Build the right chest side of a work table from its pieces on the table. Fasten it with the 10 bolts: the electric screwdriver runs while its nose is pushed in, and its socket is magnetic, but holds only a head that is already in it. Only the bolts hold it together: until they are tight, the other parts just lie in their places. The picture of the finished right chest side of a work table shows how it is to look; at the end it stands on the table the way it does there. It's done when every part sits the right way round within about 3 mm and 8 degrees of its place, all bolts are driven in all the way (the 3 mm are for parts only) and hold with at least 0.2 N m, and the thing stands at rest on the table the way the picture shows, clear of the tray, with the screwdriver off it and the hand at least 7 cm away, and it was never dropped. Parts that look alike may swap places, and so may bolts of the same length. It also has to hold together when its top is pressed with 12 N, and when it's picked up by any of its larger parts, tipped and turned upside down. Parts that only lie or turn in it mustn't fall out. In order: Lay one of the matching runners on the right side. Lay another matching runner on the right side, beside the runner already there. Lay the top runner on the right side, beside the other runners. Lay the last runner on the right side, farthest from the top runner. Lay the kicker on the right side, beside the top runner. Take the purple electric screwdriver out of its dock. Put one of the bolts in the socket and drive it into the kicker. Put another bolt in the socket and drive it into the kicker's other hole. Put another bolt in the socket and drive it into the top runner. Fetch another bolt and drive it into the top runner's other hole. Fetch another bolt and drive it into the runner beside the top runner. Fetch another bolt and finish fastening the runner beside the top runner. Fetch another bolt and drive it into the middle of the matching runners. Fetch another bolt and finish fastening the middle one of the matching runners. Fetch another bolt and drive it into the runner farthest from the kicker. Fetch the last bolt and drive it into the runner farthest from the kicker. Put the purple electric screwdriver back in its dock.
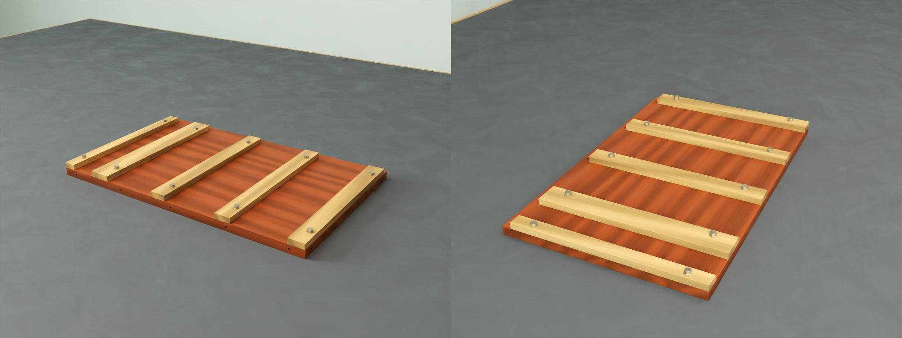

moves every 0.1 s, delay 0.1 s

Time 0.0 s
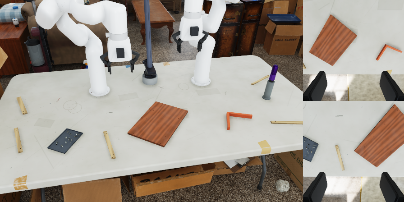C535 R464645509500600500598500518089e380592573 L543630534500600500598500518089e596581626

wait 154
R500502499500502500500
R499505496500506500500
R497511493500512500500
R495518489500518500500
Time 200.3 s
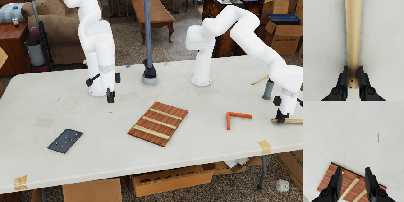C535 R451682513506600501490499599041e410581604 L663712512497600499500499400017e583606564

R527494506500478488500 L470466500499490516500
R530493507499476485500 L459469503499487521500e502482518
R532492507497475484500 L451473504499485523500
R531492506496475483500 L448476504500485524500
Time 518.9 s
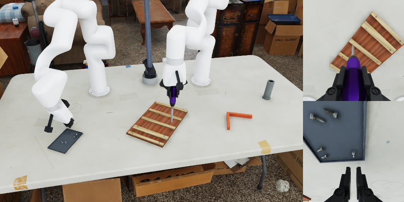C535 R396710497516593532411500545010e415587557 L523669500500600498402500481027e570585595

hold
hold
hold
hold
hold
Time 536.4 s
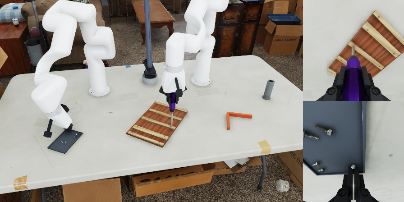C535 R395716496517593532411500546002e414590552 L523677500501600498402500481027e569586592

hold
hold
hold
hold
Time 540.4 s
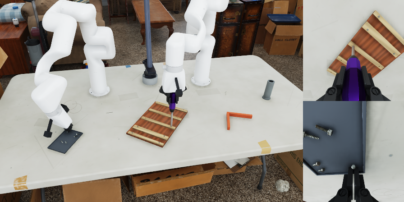C535 R395716496517593532411500546002e414590552 L523677500501600498402500481027e569586592

hold
hold
hold
hold
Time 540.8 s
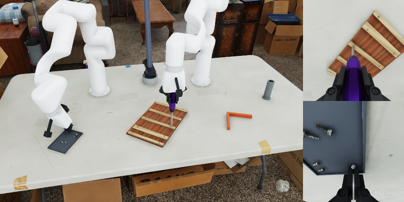C535 R395716496517593532411500546002e414590552 L523677500501600498402500481027e569586592

hold
hold
hold
hold
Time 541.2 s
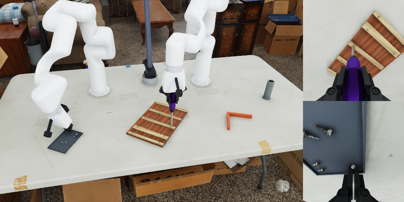C535 R395716496517593532411500546002e414590552 L523677500501600498402500481027e569586592

hold
hold
hold
hold
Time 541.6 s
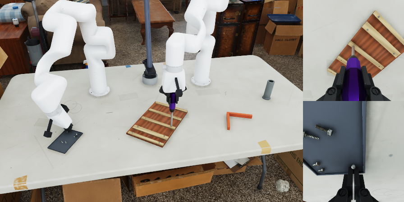C535 R395716496517593532411500546002e414590552 L523677500501600498402500481027e569586592

hold
hold
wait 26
R502498501500499500500 L501503501
R502492501 L501499501
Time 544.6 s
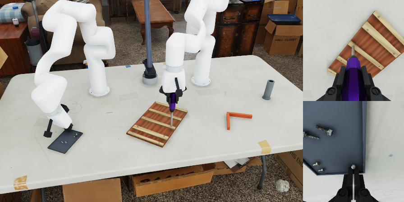C535 R395716496517593532411500546002e414590552 L523677500500600498402500481027e569586592

R509483501498494497500 L504498501499500503500
R518476502496486492500 L509500502499500506500
R533477503493478487500 L514500503499500509500
R544482506491473484500 L516502504498500510500
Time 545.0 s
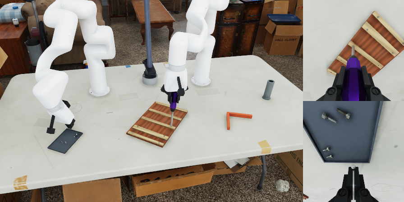C535 R400709496519593531407507536002e415587558 L525676500495600497402495481027e571585595

R552487508489469483500 L519503505498500511500
R553488509487468482500 L521505505498500513500
R553492510487469483500 L521506505498500513500
R555493509485469483500 L521506506498500513500
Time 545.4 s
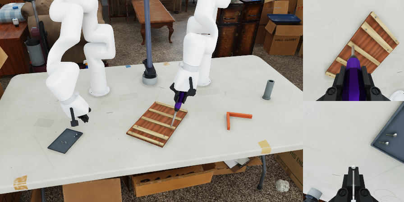C535 R423702500530592525408535484002e417582570 L534678502473596492406472482027e576582603

R555495509485469484500 L515499504499499508500
R555495508484469484500 L507489503501498502500
R553495508483470484500 L497475501502496499500
R551494508482471485500 L491467502503492500500
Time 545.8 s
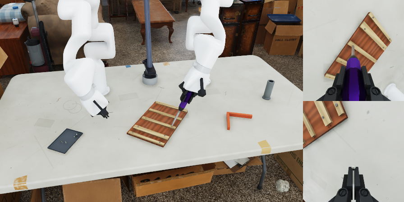C535 R447700503541589521437544436002e419581575 L539676503463592491410462480027e577581607

R552494509480471485500 L480466508505490501500
R553494510479471485500 L471468513505488501500
R553497509479472486500 L467474517505488501500
R553499508478473487500 L468478516505489501500
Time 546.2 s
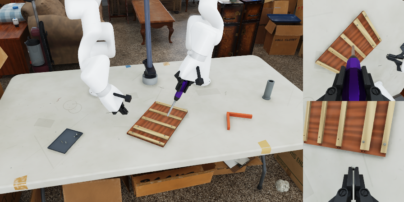C535 R468698506550585516476532408002e421581578 L531663507464593491414463466027e577580613

R548505508480476489500 L471484514504491501500
R538510506484482491500 L476490511503493501500
R526512503490489494500 L485497506502495501500
R517512501495495497500 L489502504
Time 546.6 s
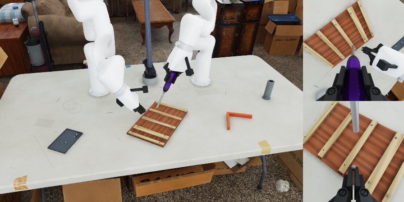C535 R488700510559580512513505401002e425581575 L519657513464593491420465451027e576580617

R509510501 L493504502501499500500
R505508501 L497504500
R502504500499500500500 L499501499
hold
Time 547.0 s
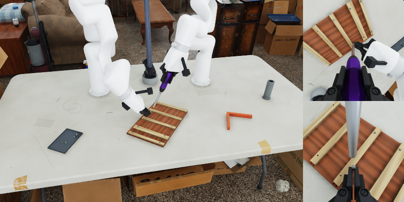C535 R493704510560579511518500402002e427583571 L516658514464593492421465449027e576580616

R500500500
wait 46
L500500500
L499502500
L499504500
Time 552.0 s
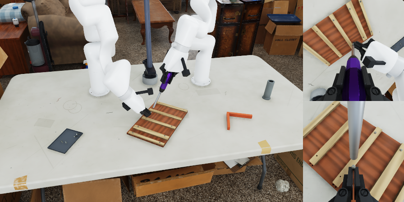C535 R493704510560579511518500402002e427583571 L516658514464593492421465449027e576580616

L498505500
L498504499
L498504500
L498504500
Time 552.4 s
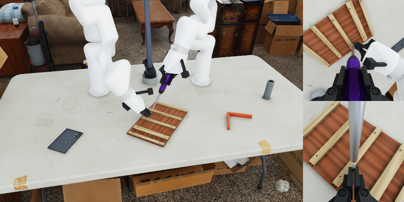C535 R493704510560579511518500402002e427583571 L515660514464593492421465449027e576580615

L498505500
L498505500
L498504499
L498503500
